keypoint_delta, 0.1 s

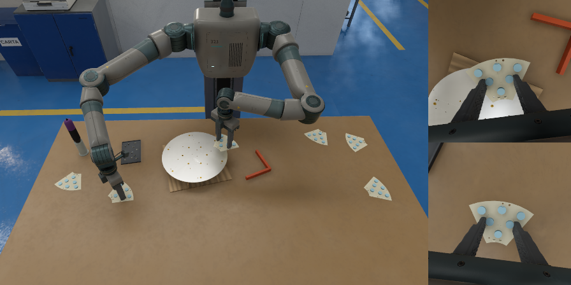R -423 1096 701, 0 100 0, 61 0 -79, 57. L 44 1005 920, -1 100 0, 72 1 -70, 57. Base. Camera 1109, 0 74 67, 100 0 0

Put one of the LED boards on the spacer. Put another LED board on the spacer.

R500501500502501496496501504 L447505518493499503502499499 B500500500
